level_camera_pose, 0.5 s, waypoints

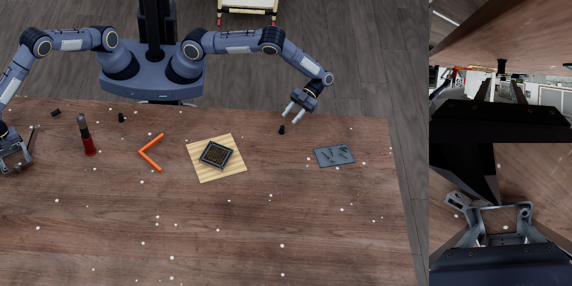R -761 1637 1112, 14 97 -20, 84 -1 54, 92. L 346 1599 1304, -64 38 -67, 72 0 -69, 42. Base. Camera 1661, 2 81 59, 100 -2 0
R310909528514597480584499554092 L587900576436538433572500431042 B500500500

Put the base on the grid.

R315892523513597480584500555101 L586900576436538433572500431042 B500499500
